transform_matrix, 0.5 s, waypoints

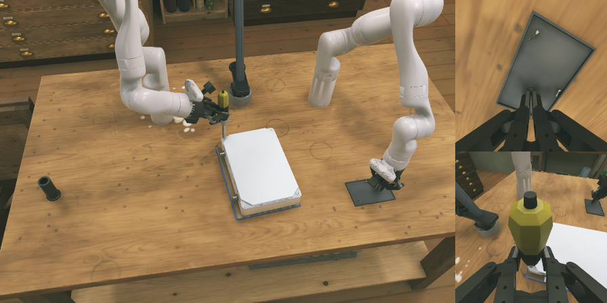R 270 -115 216, -29 77 -57, 94 34 0, 32. L 522 407 30, -2 3 -100, -88 -48 0, 2. Camera 1148 -214 1131, -61 8 -79, 14 99 0
right matrix: -0.192 0.939 -0.286 0.270 0.533 0.344 0.773 -0.115 0.824 -0.003 -0.566 0.216; gripper: 0.032
left matrix: 0.476 -0.879 -0.016 0.522 -0.879 -0.476 0.025 0.407 -0.030 0.002 -1.000 0.030; gripper: 0.002

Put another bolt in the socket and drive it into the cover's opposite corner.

right matrix: -0.192 0.939 -0.285 0.270 0.534 0.344 0.773 -0.115 0.824 -0.004 -0.567 0.210; gripper: 0.000
left matrix: 0.476 -0.879 -0.015 0.522 -0.879 -0.476 0.025 0.407 -0.029 0.001 -1.000 0.030; gripper: 0.000
